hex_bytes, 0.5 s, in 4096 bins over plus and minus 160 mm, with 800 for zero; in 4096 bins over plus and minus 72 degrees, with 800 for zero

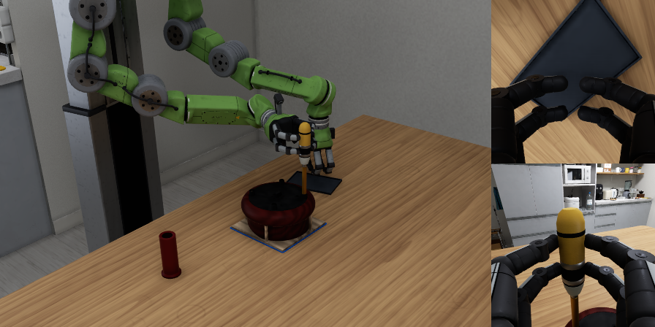R 117 638 1434, 43 0 -90, -90 0 -43, 22, tips 18 -20 145, 18 18 144, -18 18 144, -18 -20 145. L 180 848 1684, 0 100 0, -27 0 96, 10, tips 18 13 130, 18 -13 130, -18 -13 130, -18 13 131. Base. Camera 883, -2 43 90, 100 4 0

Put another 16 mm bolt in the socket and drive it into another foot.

7FC7FC801800800800F128008008008007FE80C800800800800800800800800800800800800EAD800800800800800800800800800800800800800800800
